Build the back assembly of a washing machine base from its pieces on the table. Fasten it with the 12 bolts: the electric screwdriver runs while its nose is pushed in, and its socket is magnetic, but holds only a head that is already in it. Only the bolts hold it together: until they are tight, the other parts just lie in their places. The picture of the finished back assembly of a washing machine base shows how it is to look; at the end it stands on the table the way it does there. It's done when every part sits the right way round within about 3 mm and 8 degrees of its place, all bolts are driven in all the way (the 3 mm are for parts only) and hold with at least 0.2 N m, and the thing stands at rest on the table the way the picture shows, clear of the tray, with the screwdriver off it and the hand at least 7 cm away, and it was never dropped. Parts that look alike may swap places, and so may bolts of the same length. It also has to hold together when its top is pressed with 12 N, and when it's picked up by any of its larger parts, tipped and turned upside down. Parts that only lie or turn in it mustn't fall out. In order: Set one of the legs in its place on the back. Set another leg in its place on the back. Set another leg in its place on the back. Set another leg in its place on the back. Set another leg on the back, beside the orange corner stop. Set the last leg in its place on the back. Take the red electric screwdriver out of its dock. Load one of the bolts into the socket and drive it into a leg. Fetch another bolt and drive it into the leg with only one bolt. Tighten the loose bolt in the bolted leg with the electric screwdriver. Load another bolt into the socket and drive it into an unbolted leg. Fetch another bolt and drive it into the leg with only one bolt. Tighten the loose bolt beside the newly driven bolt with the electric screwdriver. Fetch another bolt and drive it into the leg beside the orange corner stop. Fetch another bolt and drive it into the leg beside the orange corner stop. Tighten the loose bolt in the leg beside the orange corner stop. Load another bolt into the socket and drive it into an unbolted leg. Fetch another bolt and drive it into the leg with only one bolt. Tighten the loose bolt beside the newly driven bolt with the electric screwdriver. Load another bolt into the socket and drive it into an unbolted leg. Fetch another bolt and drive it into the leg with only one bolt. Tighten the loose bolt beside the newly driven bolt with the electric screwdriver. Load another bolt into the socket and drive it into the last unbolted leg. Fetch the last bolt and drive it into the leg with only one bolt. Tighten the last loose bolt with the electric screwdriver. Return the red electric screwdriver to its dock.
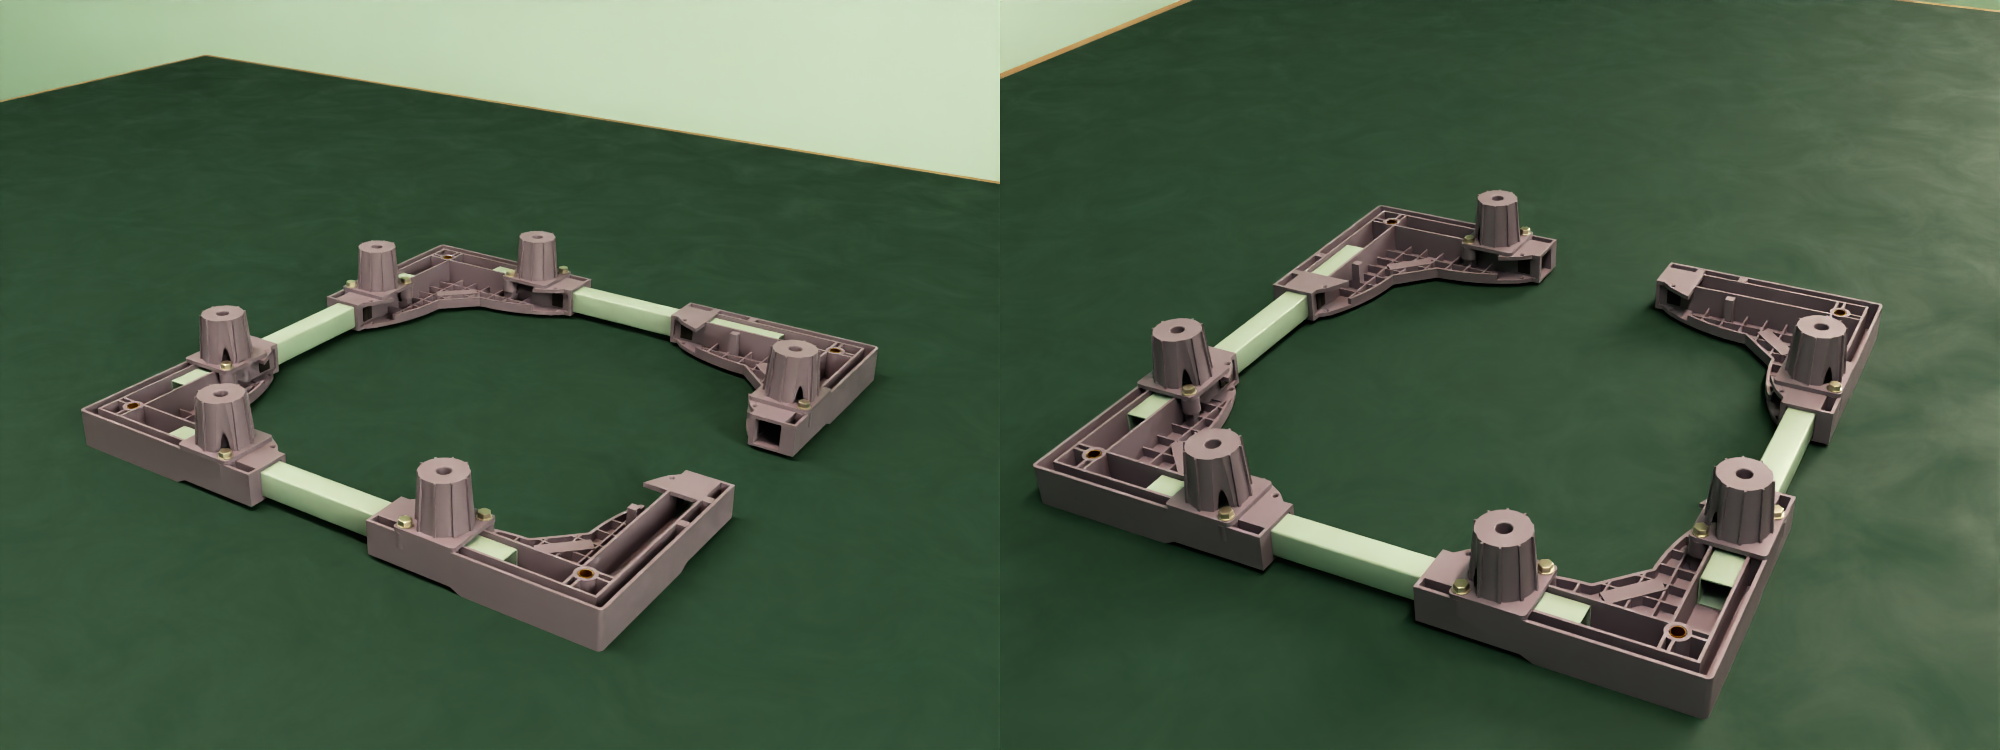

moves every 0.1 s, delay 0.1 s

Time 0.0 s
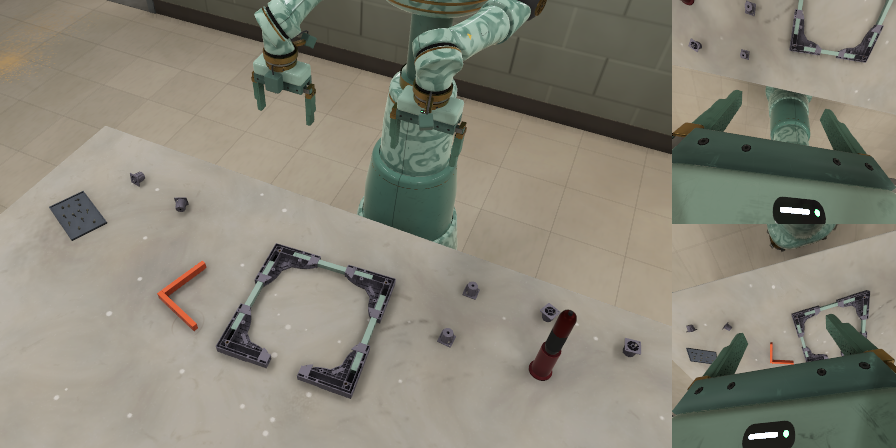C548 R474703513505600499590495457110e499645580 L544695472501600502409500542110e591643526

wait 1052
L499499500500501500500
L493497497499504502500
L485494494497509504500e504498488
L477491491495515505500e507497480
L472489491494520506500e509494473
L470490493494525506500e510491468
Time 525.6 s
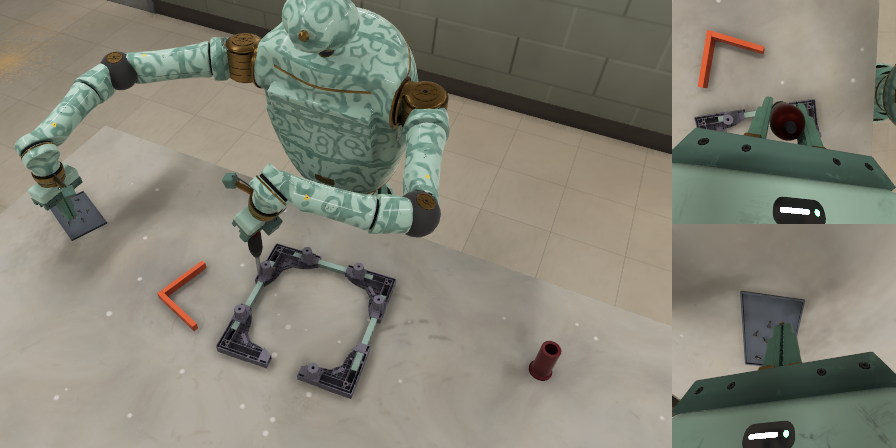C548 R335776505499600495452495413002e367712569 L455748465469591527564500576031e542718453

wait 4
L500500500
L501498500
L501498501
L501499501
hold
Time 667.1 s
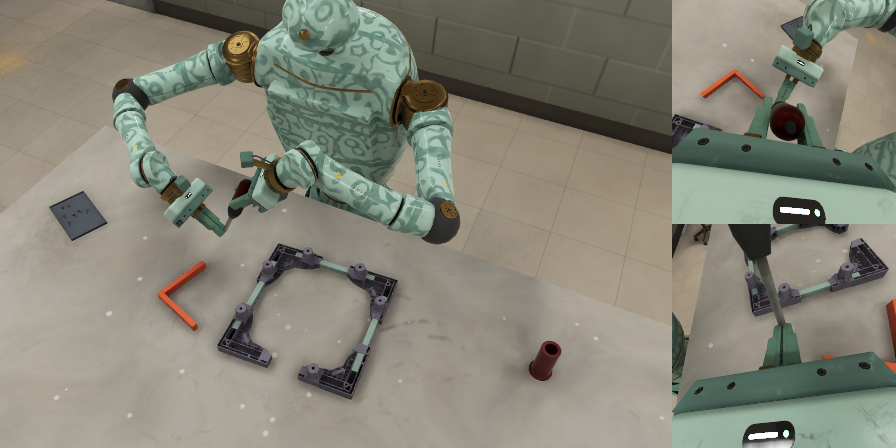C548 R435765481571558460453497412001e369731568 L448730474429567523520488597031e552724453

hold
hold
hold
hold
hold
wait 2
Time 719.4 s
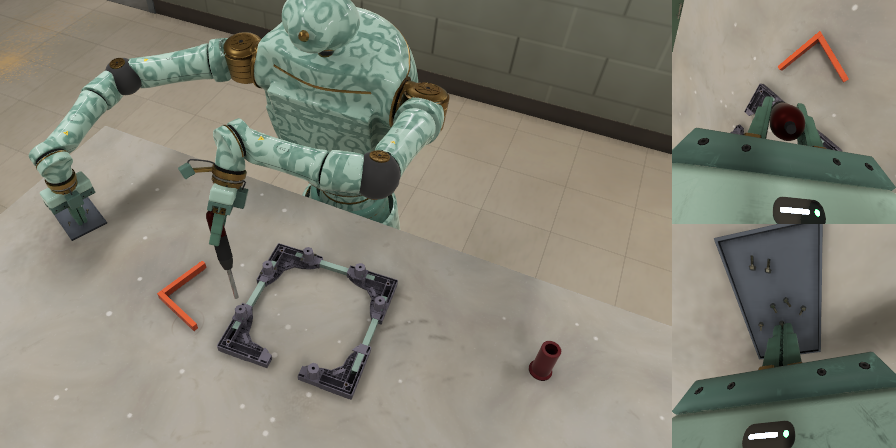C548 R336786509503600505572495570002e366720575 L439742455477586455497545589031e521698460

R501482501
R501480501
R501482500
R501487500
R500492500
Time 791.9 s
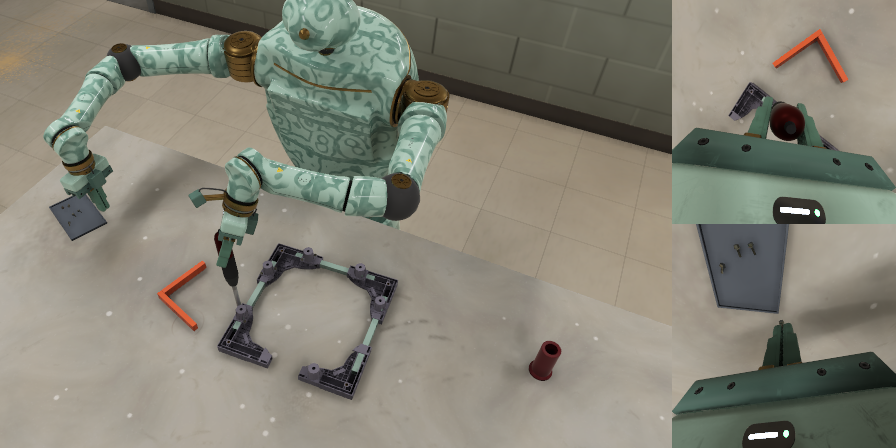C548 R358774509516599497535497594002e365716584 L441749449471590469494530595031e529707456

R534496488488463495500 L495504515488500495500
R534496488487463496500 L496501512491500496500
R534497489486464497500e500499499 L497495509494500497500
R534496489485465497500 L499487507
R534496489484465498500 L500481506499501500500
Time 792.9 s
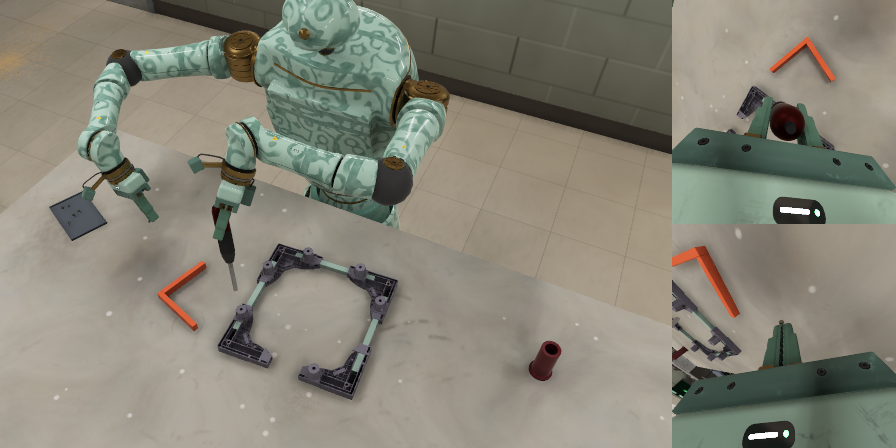C548 R393770496539590479425544549002e366719581 L441738458465588467498534594031e529701457

R533496488478468500500 L508485512511506511500
R533495488478469501500 L508484512511506511500
R533495488477470502500 L508484512512506510500
R533495488475470502500 L508484513512507510500
R533495489474471502500 L508484513512507510500
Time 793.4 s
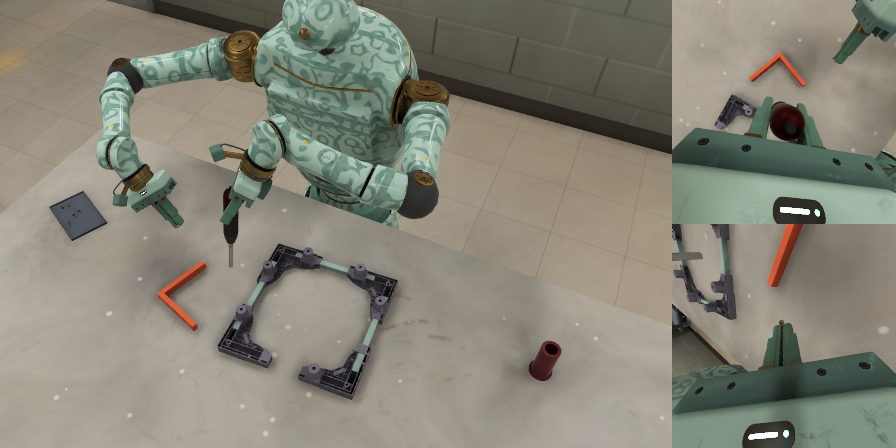C548 R410768490552580470415548481002e367723577 L445731465446584491505514599031e541707453

R533495490474472503500e501507491 L509484513512506510500
R533495490473472503500 L509483513512506510500
R533495489472473504500 L509485512512507510500
R533494490472475504500 L507487512511507509500
R530494492475479503500 L505494511509505508500
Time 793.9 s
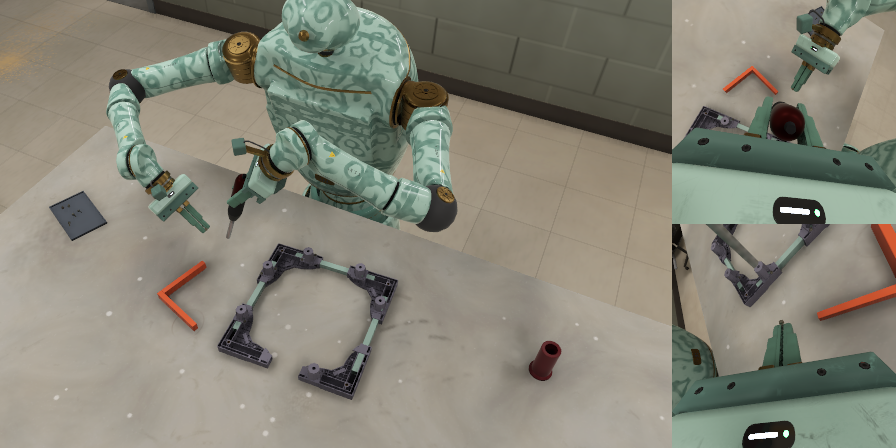C548 R428766484564567463436519425002e368728571 L449724471433572515516494599031e550715452

R524495493479482502500 L501500509507503506500
R517497495484487502500 L499506507504502503500
R511498497490492502500 L497508505502501502500
L497508504
L498505502
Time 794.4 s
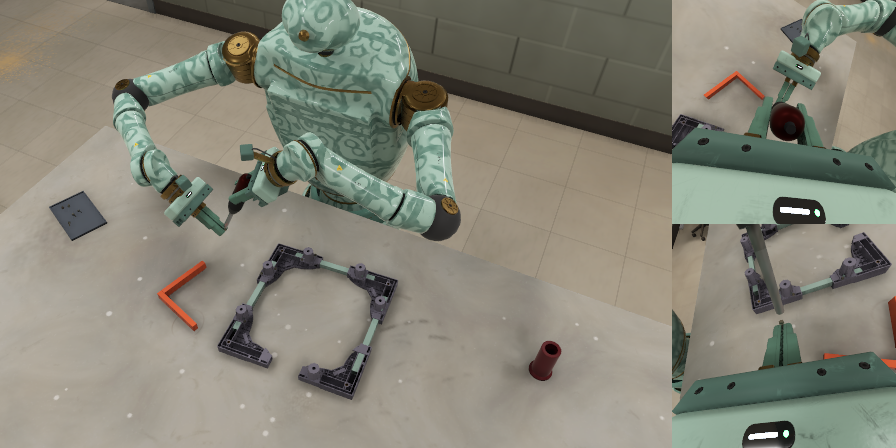C548 R436765482570560461453497412002e369732568 L448727474429567522520488597031e552721453

hold
L500500501
hold
R500499500499500500500
hold
hold
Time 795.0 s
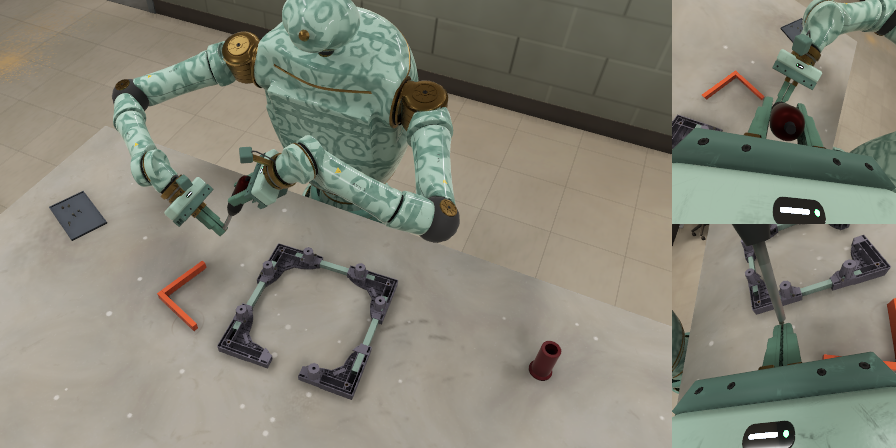C548 R435765482570560460453496412002e369732568 L448728474429567522520488597031e552722453

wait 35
L501499501
L502500501
L502500501
L502500501
L501501502
L501501502
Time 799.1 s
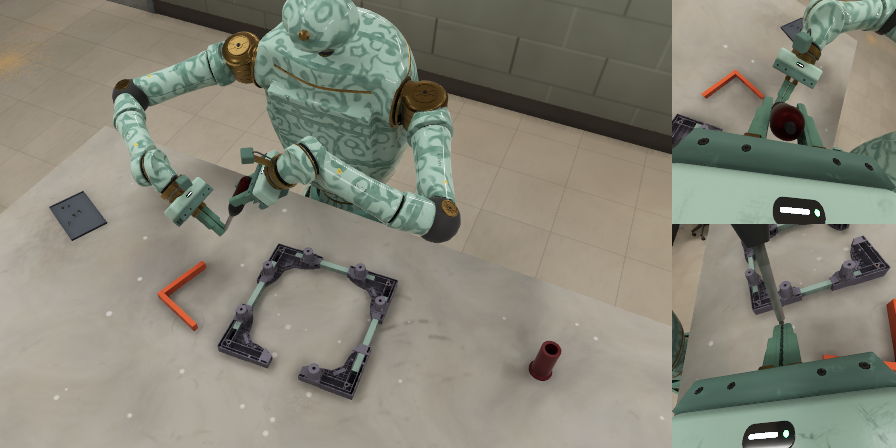C548 R435765482570560460453496412002e369732568 L448728475429567522520488597031e552722453

hold
L501499501
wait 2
L500499501
hold
L499499500
hold
L500500500
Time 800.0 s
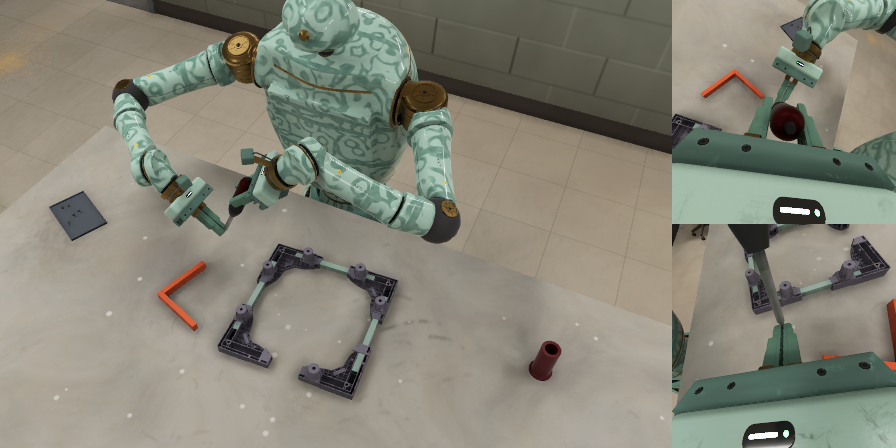C548 R435765482570560460453496412002e369732568 L448729475429567522520488597031e552723453

L501500501
R501499501 L501502501
L500503502
L498505502
R501497500500500499500 L498505502
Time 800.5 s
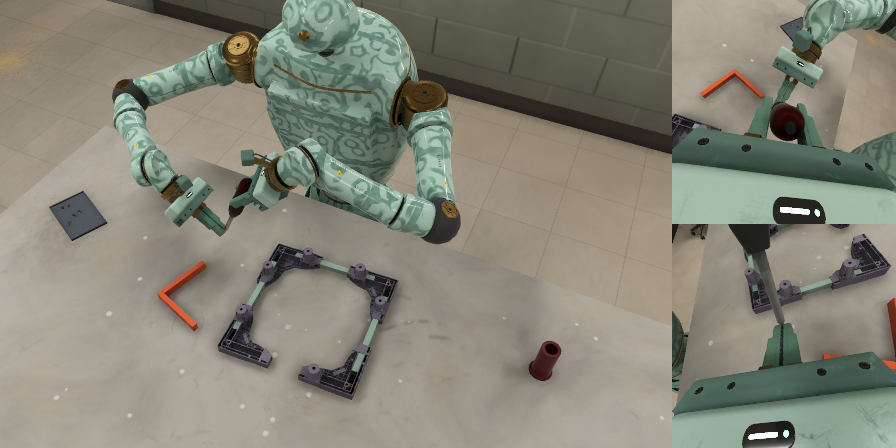C548 R435765482569560461453496412002e369732568 L448730475429566522520488597031e552724453

R501497500
L499502501
L500499501
L501496500
hold
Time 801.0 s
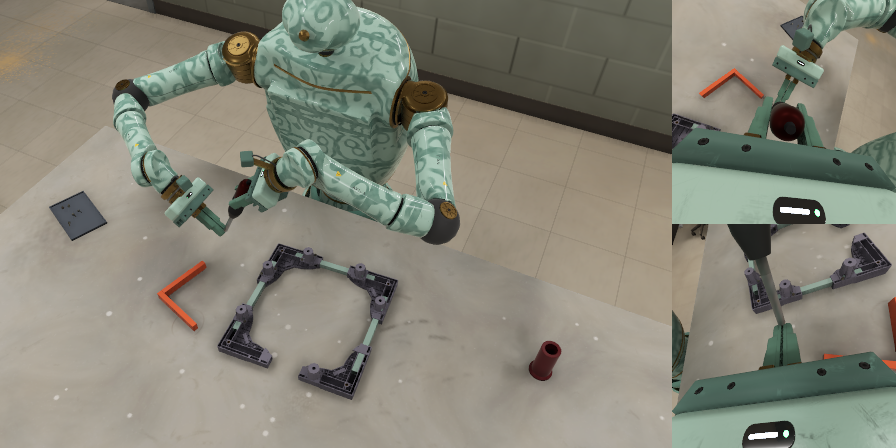C548 R435765482570560461453497412001e369732568 L448730475429567522520488597031e552723453

L501498501
hold
hold
hold
hold
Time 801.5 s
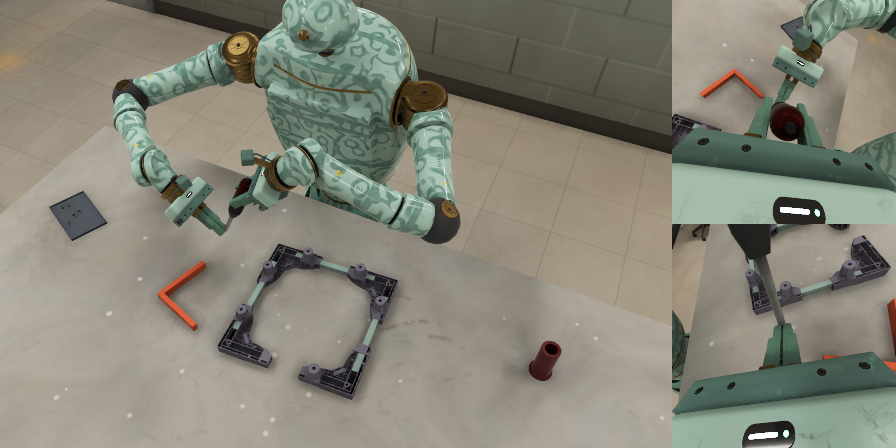C548 R436765482570560461453497412001e369732568 L448730475429567522520489597031e552723453

hold
hold
hold
hold
hold
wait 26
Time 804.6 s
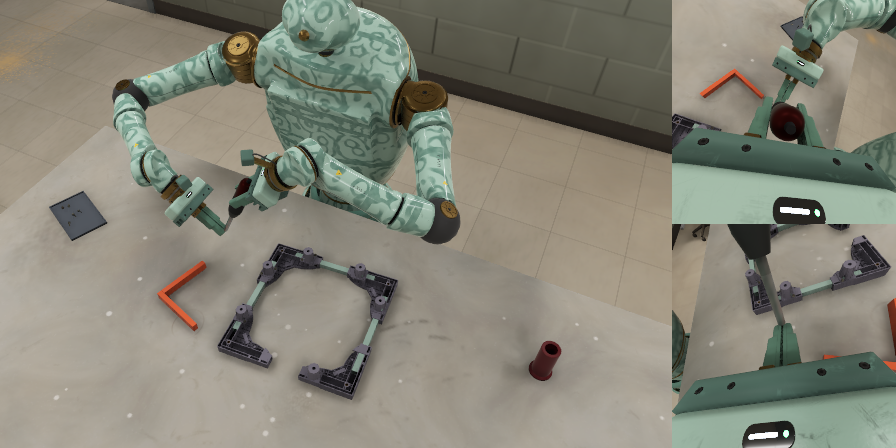C548 R436765482570560461453497412001e369732568 L448730475429567522520489597031e552723453

hold
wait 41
R500500501500500500515
R500500501500500500514
hold
hold
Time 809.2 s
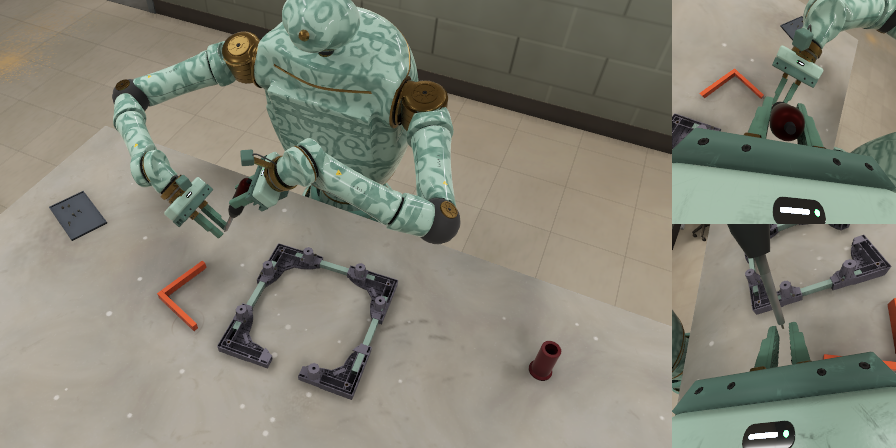C548 R435765482570560461453497412015e369732568 L448730475429567522520488597031e552723453

hold
L500498500
hold
R499498501 L501497500
R496497502 L503496501
R491496504503502500500 L508493500500500499500
R484496507507505500500 L516493499499501498500
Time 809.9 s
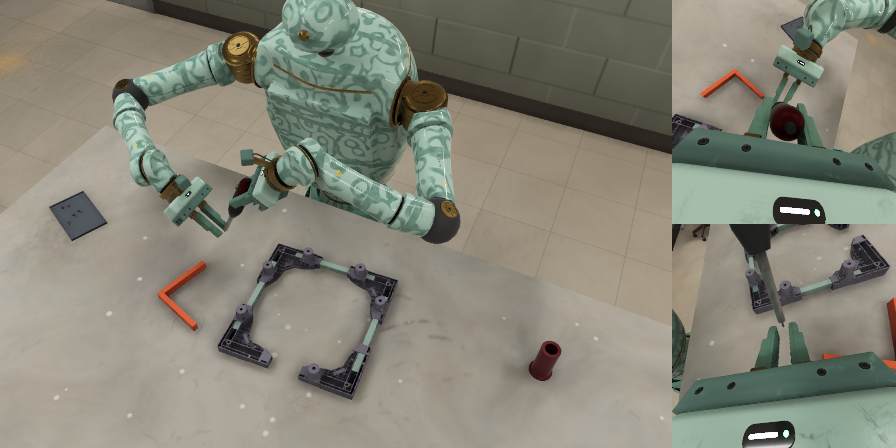C548 R434764482570560461453497412015e369731569 L449729475429567522520488597031e553722453

R476497511512510499500 L527494498498500496500
R469499513518515498500 L538497498497500494500
R464502514524521498500 L548500498496500492500
R462505514527524498500 L554504497495500491500
R461506514528526498500 L557507497495500490500
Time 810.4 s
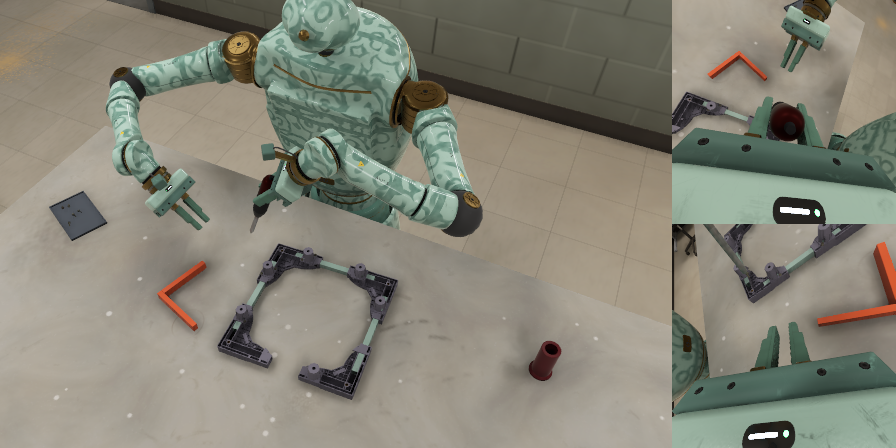C548 R419764488562570463432524430015e367725577 L467728474436575519519491598031e569716454

R460507513528528499500 L559507497495500489500
R460507514527529500500e498487509 L558508498495501489500
R461506515526530500500 L556508498495501489500
R460506516525531500500 L554509497495500490500
R460506516523531501494 L549511496496500491500
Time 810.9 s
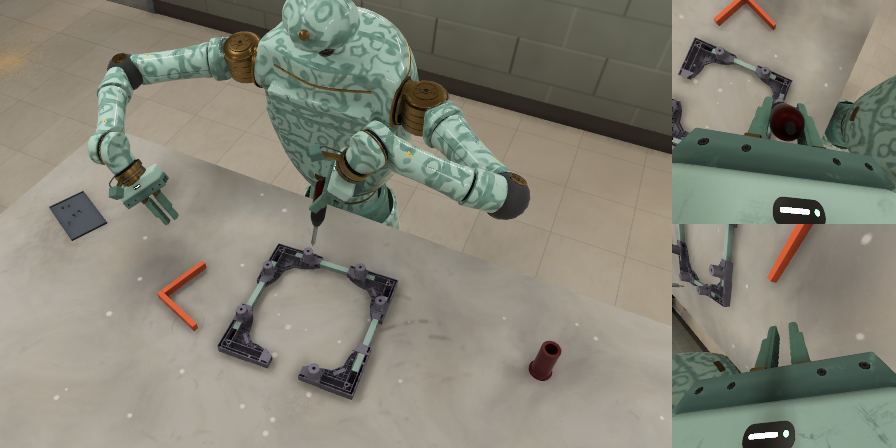C548 R398768495547584473412546491015e366720582 L496732472451587511518497598031e592712463

R460505515522532502500 L539515495497500493500
R459503514521533503500 L527518496498500495500
R459503514520534503500 L516518496
R459503515519535503500 L507514497
R460505515517535504500 L503509498
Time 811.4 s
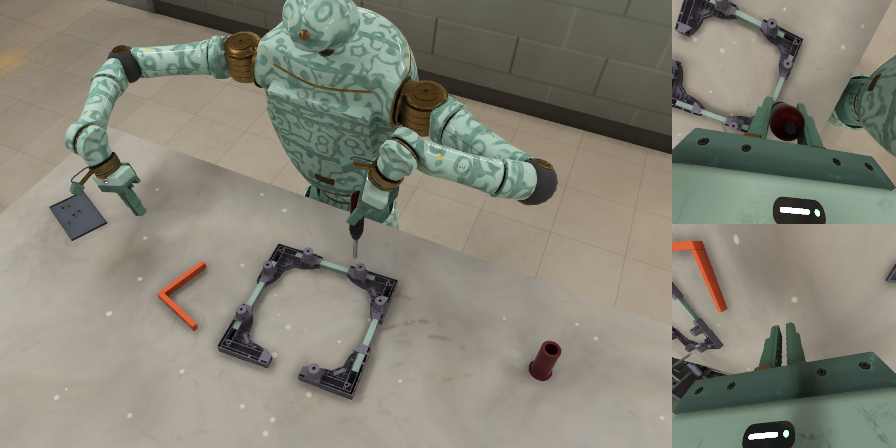C548 R377770503531594484426534558008e365717585 L512741469459591508518500598031e603714471

R459506515516535505500 L502505499
R459506515515536506500 L501502500
R459505514513536506500
R460505513512536507500
R461504514511537507500
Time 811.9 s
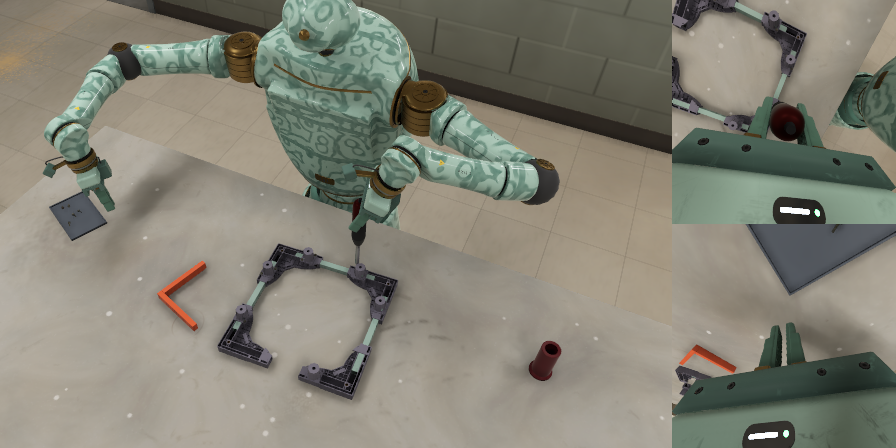C548 R355773510516599495478509597008e365716585 L512743469459591508518500598031e603714471

R463504513509536508500
R465505512507533508500e500497496
R470509510506528507500
R478512508504521506500
R487515506503513504500
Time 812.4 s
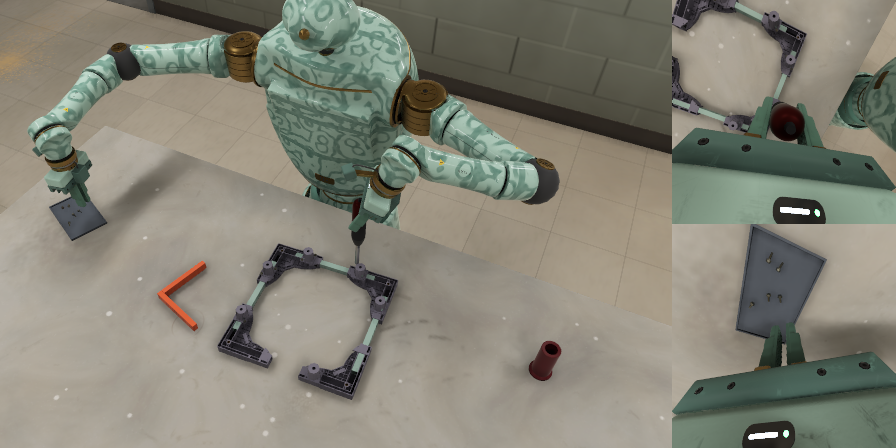C548 R337777516504600503535496593008e365716583 L512743469459591508518500598031e603714472

R493514503501506502500
R498511500500502501500
R500508500
hold
hold
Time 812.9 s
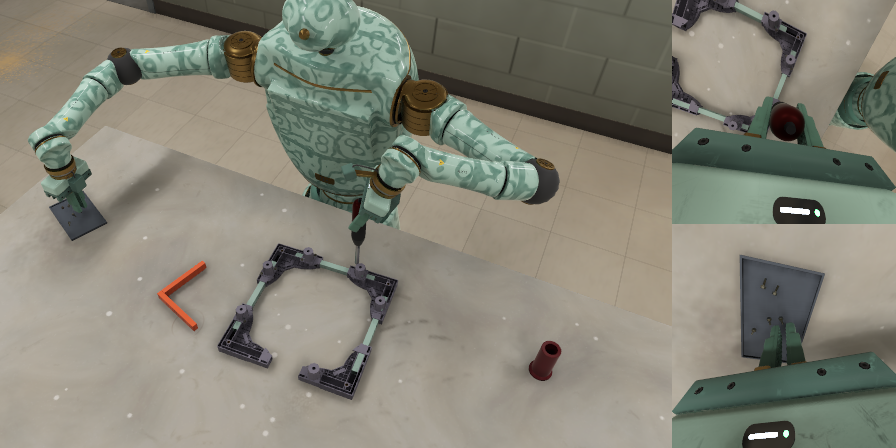C548 R335783517501600505544495590008e366718582 L512743469459591508518500598031e603714472

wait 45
L501499500
L501500499
L501501498
L501502498
L500502500
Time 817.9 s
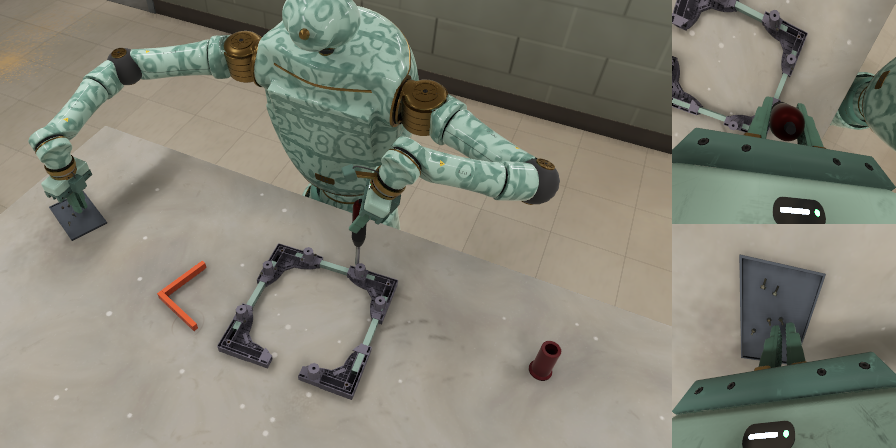C548 R335783517501600505544495590008e366718582 L512744468459591508518500598031e604714472

L500501501
L500501501
L501501501
L501501501
L501501501
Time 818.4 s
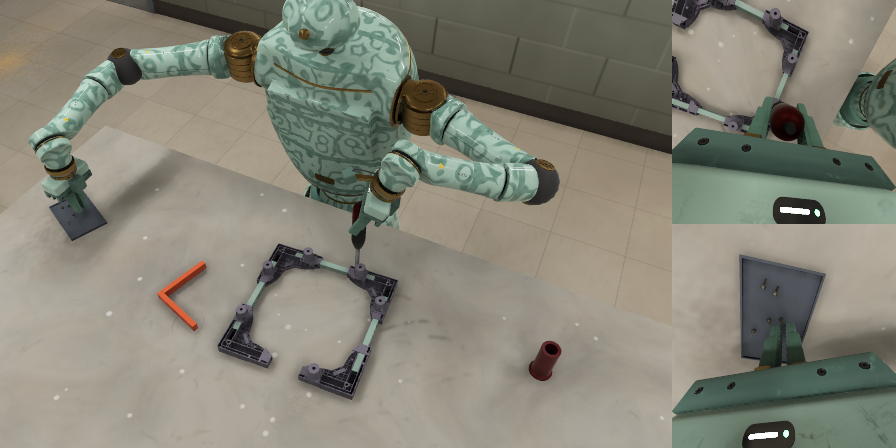C548 R335783517501600505544495590008e366718582 L512745468459591508518500598031e604715472

L501501500
L501501500
hold
L500500501
hold
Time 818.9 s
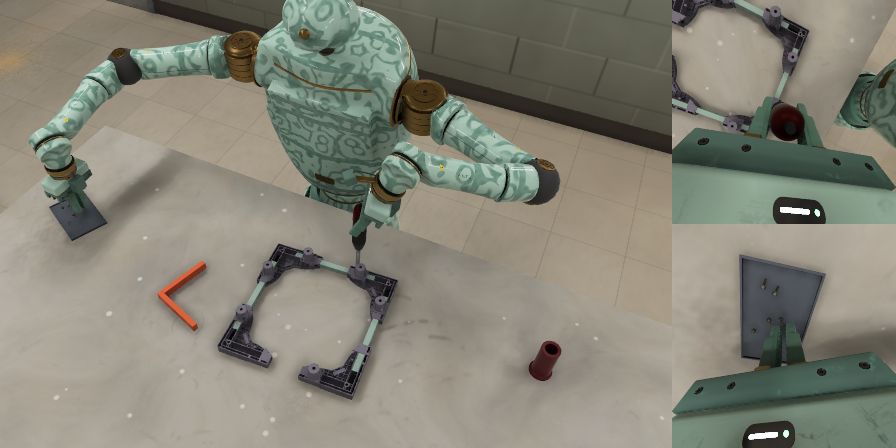C548 R335783517501600505544495590008e366718582 L512746468459591508517499598031e604715472

hold
hold
hold
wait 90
R501501500500499500500
R501502500500498500500 L500502501
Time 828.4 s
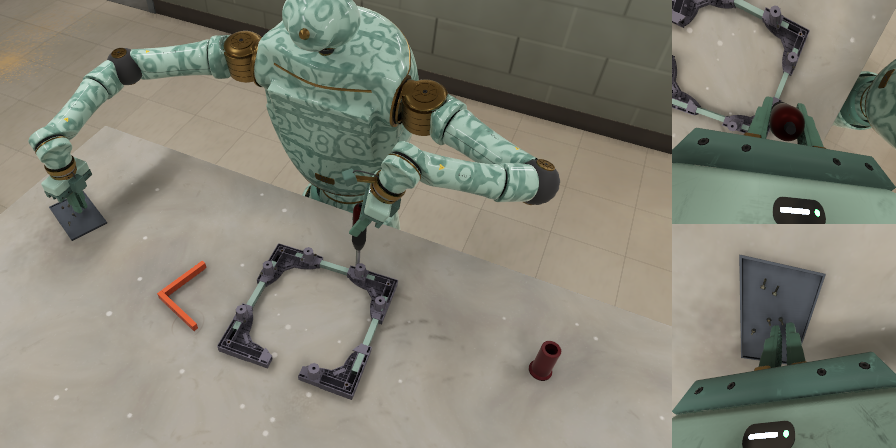C548 R335783517501600505544495590008e366718582 L512746468459591508518500598031e604715472

R500504500500497500500 L501503501
R500506500500496500500 L501504500
R500507500500497500500
R500506499
R500503499
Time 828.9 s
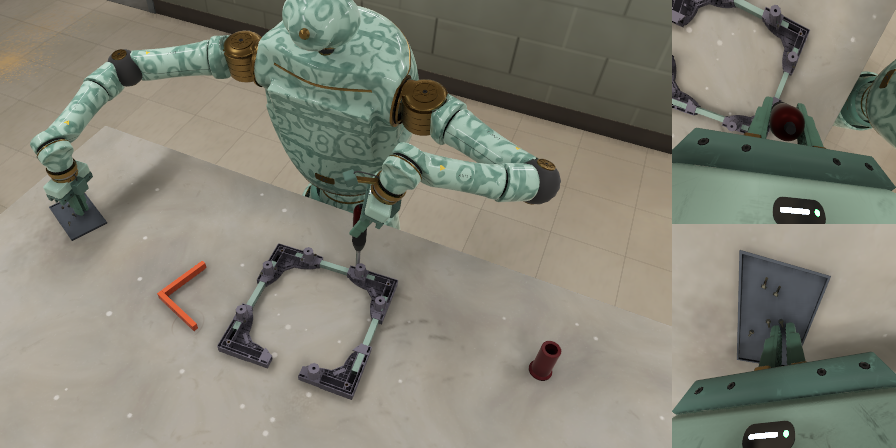C548 R335786517501600505539495592008e366719582 L512747468459591508518500598031e605715473

R500501500
hold
R500500500500499500492
hold
R500500500500500500500
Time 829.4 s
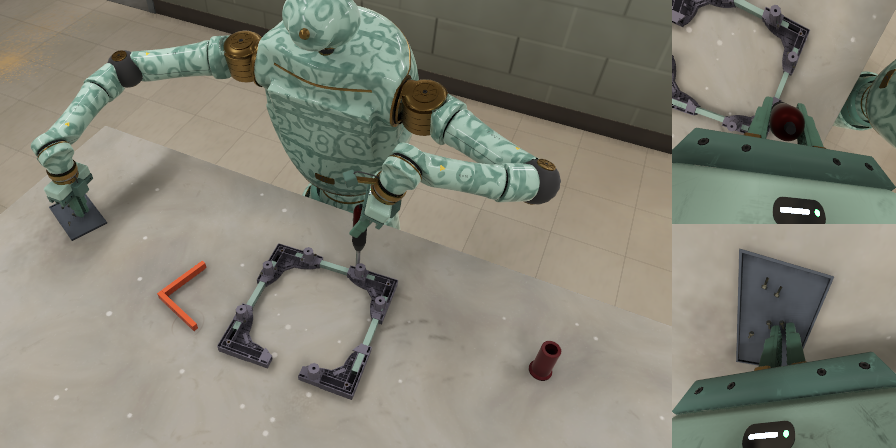C548 R335786517501600505538495592002e366719582 L512747468459591508517500598031e605715473

hold
hold
hold
hold
hold
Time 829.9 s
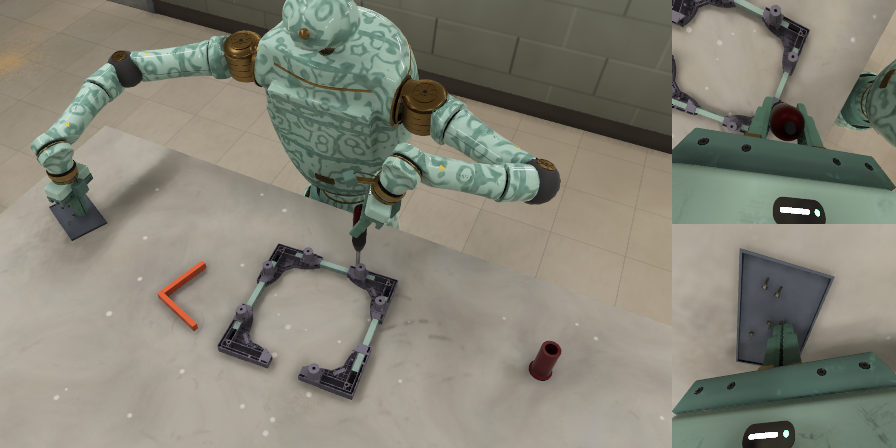C548 R335786517501600505538495592002e366719582 L512747468459591508518500598031e605715473

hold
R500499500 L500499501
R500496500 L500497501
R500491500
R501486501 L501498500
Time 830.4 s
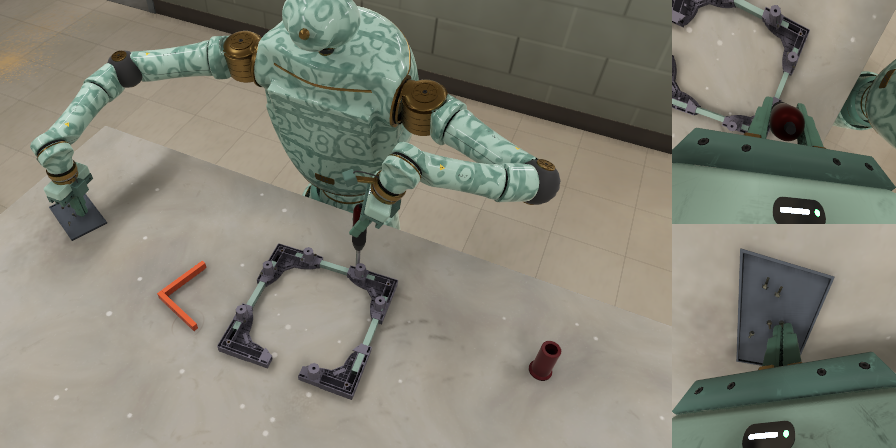C548 R335785517501600505538495592002e366719582 L512747468459591508518500598031e604715472

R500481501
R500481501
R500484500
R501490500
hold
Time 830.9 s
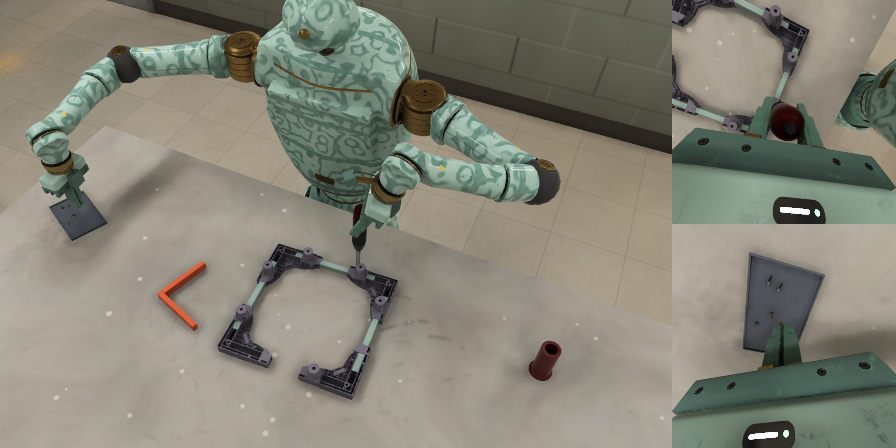C548 R335777517501600505538495592003e365716583 L512747468459591508518500598031e604715472

hold
R500499501
hold
hold
hold
